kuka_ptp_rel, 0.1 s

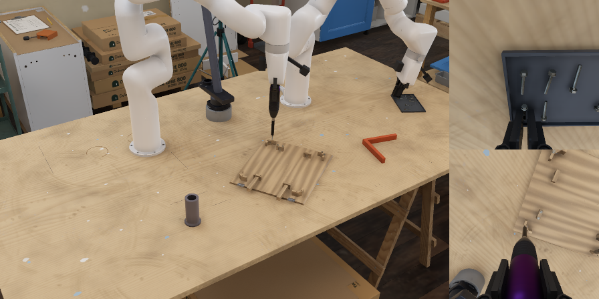R joints 18 -7 39 126 6 60 4, 283 46 210, -1 1 -100, 78 -63 -1, 35. L joints -26 26 -37 124 18 52 -17, 257 704 31, -13 -22 -97, 86 -52 1, 7. Camera 1516 -924 983, -71 45 -54, 53 85 0

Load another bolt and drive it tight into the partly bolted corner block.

R: PTP_REL {A1 0.06, A2 0.22, A3 0.12, A4 0.25, A5 -0.12, A6 -0.43, A7 0.22}
R: GRIP(0.5)
L: GRIP(8.4)
